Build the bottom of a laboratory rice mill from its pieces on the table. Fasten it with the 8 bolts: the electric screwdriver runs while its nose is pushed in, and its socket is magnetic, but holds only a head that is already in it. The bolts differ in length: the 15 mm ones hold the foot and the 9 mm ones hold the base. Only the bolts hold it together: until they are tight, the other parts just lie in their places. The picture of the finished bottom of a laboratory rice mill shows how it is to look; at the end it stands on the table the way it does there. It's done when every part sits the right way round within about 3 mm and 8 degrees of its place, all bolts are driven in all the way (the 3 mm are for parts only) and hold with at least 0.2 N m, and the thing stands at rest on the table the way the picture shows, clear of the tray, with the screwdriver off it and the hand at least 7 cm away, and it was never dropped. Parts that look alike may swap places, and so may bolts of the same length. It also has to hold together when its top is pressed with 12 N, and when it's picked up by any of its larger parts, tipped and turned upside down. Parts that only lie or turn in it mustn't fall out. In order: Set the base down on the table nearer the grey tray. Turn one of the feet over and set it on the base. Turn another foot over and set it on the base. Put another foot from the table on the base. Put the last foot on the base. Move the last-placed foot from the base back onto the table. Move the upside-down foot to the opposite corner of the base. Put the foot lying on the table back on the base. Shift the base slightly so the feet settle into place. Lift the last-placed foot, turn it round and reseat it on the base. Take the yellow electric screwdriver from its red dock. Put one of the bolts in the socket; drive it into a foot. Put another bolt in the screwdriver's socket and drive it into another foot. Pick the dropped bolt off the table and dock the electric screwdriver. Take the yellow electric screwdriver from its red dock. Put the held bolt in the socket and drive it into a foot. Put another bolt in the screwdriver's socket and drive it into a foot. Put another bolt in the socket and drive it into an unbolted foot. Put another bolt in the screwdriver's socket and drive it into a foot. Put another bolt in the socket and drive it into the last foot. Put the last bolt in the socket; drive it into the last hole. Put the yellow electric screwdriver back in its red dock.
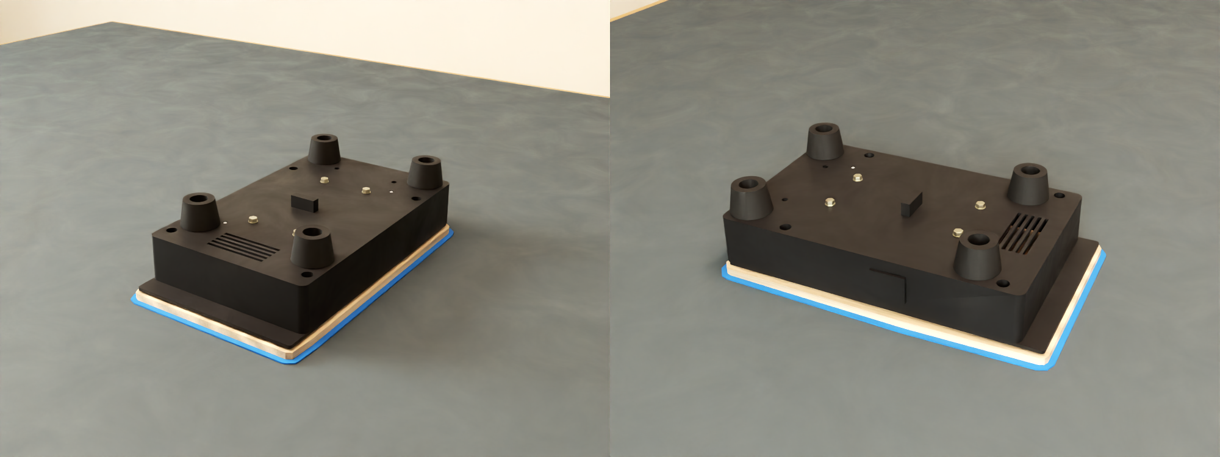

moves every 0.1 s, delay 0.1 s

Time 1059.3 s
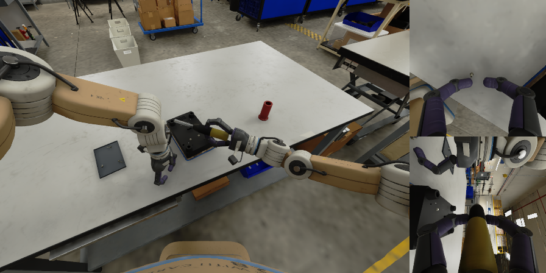C550 R499602346408498540502400500023t500479630i500518631e601578282 L464639324500600499536501593017t500517630i500483631e426535306 E500550

L495499500
L495498500
L496498500
L496497500
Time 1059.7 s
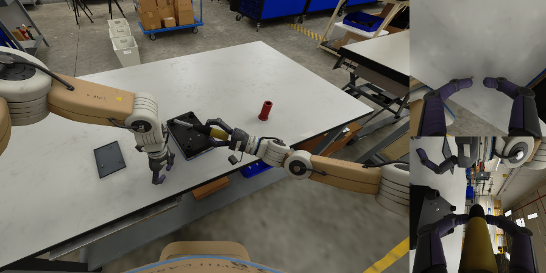C550 R499602346408498540502400500023t500479630i500518631e601578282 L462639324500600499536501593017t500517630i500483631e424535306 E500550

L498494500
L499491499
L498491498
L495492497
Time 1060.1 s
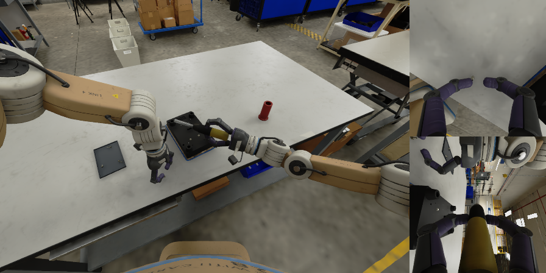C550 R499602346408498540502400499023t500479630i500518631e601578282 L462636324500600499536501593017t500517630i500483631e423533306 E500550

L494494496
L493497495
L495499496
hold
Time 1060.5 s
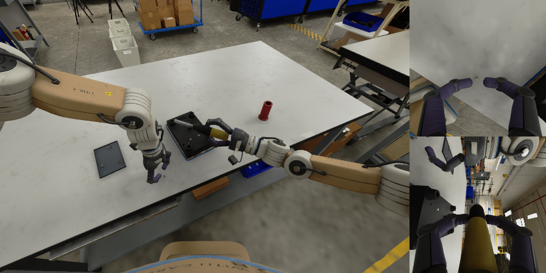C550 R499602346408498540502400499023t500479630i500518631e601578282 L459635323500600499536501593017t500517630i500483631e420531306 E500550

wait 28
Rt500520486
hold
L501499499
L503499499
L505500498
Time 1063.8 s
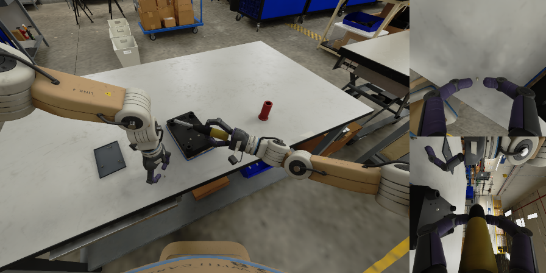C550 R499602346408498540502400500023t500479630i500518631e601578282 L460635323500600499536501593017t500517630i500483631e420532306 E500550

L508501498
L509501499
L509501499
L508502499
